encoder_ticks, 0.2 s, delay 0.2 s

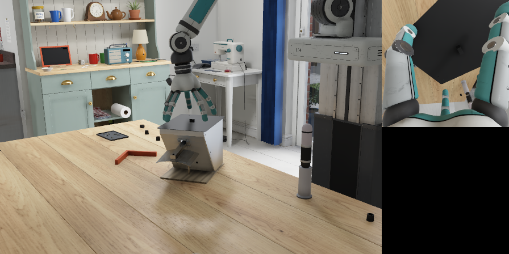R joints 24 48 98 5 40 -155, 545 -196 223, -7 9 -99, -60 79 11, 158, tips 0 -90 146, 111 -36 131, 53 73 147, -52 72 147, -113 -36 129. Torso joints 871. Base. Camera 1404 1085 571, -54 -80 -24, -83 56 -2
2317,2590,3168,2108,2498,286,158,0,-90,146,111,-36,131,53,73,147,-52,72,147,-113,-36,129,871,0,0,2048

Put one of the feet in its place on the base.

2194,2545,3270,2077,2393,327,145,0,-79,146,112,-37,129,47,64,147,-46,64,147,-113,-36,129,871,0,0,2048
